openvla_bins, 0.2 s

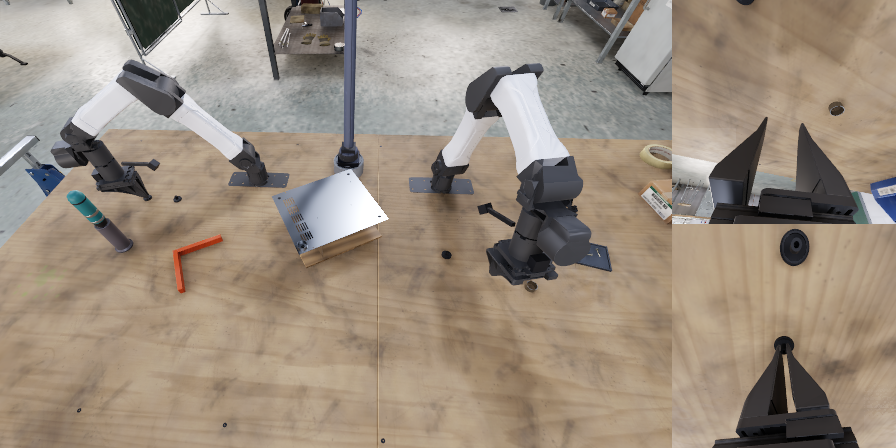R -615 -97 1001, 5 65 76, 21 74 -64, 7. L 377 103 708, 8 80 59, 99 -13 5, 42. Camera 719, -4 -62 -78

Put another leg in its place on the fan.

128 128 128 128 128 128 9 158 130 129 130 114 114 142
